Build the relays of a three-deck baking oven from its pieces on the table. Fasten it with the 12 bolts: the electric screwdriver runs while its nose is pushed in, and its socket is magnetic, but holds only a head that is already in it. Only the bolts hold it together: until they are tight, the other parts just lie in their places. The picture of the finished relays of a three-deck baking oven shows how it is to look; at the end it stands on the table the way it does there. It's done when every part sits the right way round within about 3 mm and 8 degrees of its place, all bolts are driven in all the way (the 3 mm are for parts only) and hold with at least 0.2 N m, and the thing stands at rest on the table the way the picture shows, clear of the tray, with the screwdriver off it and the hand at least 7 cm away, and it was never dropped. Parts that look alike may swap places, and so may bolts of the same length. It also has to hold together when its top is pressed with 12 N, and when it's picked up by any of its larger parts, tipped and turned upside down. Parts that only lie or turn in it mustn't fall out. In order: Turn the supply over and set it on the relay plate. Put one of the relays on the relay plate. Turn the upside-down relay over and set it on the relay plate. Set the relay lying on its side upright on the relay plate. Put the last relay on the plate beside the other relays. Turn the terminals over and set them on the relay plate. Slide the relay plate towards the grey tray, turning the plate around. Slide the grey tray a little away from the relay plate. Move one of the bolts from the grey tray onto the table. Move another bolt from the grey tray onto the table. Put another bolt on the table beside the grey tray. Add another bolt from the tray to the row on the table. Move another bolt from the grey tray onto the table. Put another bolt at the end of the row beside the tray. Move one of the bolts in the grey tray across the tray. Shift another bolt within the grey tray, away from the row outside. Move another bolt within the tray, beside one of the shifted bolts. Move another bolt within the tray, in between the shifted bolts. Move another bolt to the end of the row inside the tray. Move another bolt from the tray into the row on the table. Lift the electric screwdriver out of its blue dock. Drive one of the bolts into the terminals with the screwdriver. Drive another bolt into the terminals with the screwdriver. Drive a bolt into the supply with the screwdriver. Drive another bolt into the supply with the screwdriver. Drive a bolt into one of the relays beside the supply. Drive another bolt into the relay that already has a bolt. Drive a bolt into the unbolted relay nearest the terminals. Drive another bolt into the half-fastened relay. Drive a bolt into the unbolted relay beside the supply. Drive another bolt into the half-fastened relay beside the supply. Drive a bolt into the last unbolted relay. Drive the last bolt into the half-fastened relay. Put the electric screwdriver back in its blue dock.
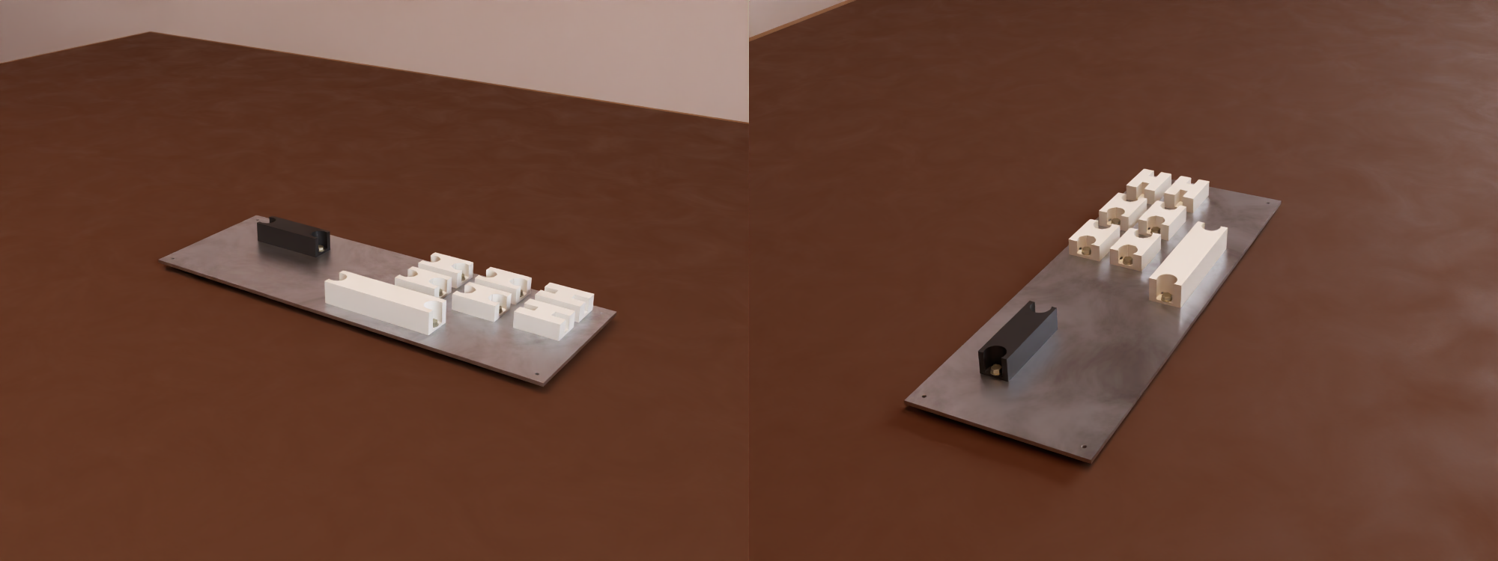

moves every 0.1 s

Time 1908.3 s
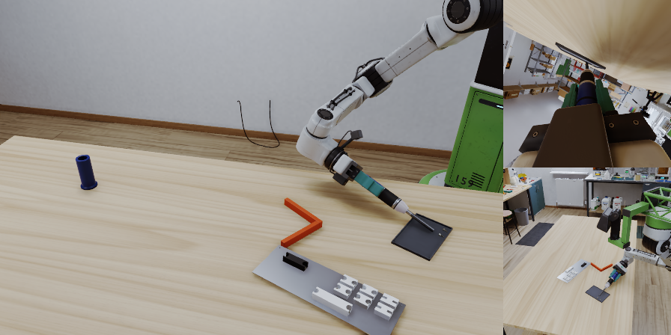C532 R585666484573532439536558573033e597625583

hold
R500500500499500499500
hold
R500499500
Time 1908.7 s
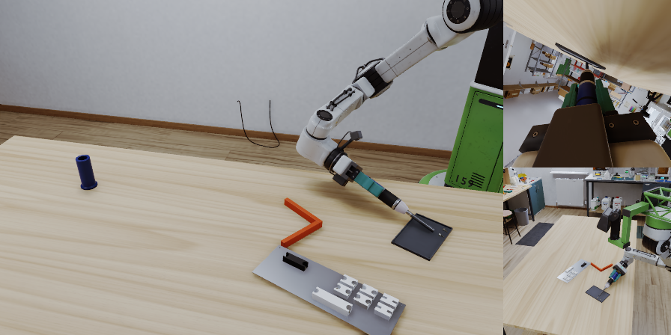C532 R585667484573531439537558573033e597626583

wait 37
R501499499
R502500498
R503501497
R504502497
